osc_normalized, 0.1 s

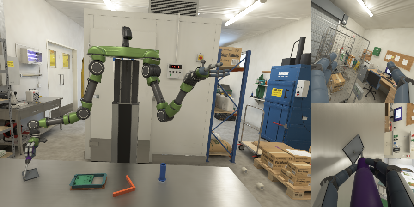R 395 -565 843, 82 28 -50, 50 8 86, 18, tips 0 -18 145, 12 15 146, -12 19 147. L 565 603 1488, 59 77 23, 73 -64 25, 118, tips 0 68 145, 12 -67 146, -12 -67 147. Base. Camera 1471 210 1433, -98 4 -17, 3 100 6

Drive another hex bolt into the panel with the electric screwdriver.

[0.003, 0.006, -0.004, 0.005, -0.005, 0.000, 0.96, 0.000, 0.000, 0.000, 0.000, 0.000, 0.000, 0.000, 0.000, 0.000, 0.000, 0.000, 0.000, 0.000, 0.000, 0.000, -0.87, 0.000, 0.000, 0.000, 0.000, 0.000, 0.000, 0.000, 0.000, 0.000, 0.000, 0.000, 0.000]
